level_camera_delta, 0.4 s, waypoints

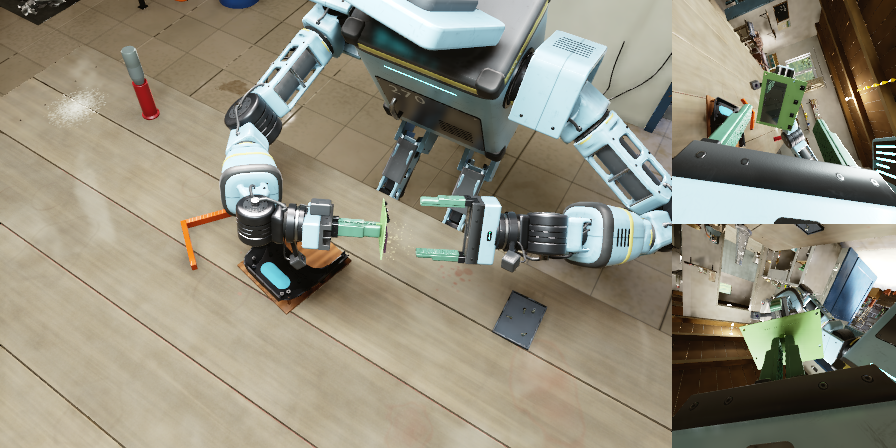R 61 800 584, 100 5 -7, 3 53 85, 6. L 151 788 579, -100 0 6, 4 -85 52, 86. Base. Camera 1062, -1 80 60, 100 1 0

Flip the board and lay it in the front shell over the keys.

R449544516496497544499 L567502495500500500500 B500500500
